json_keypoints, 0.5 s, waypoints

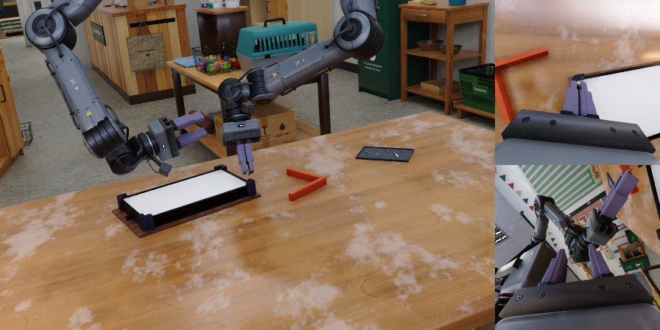R 165 -185 192, -27 95 17, -39 6 -92, 42. L 190 -79 68, 59 2 -81, 5 -100 2, 6. Base. Camera 1551 -229 583, -93 10 -35, 14 98 -10
{"right": {"points": [197.7, -299.2, 170.8, 177.3, -187.3, 219.9, 153.6, -183.7, 163.2]}, "left": {"points": [119.4, -81.5, 165.4, 190.4, -92.5, 68.4, 189.1, -66.3, 68.0]}, "base": [0.0, 0.0, 0.000]}

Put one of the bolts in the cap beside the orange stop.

{"right": {"points": [198.4, -299.0, 171.6, 178.1, -186.8, 220.0, 154.5, -183.5, 163.2]}, "left": {"points": [119.7, -81.2, 159.6, 190.4, -92.0, 62.5, 189.1, -66.8, 62.0]}}
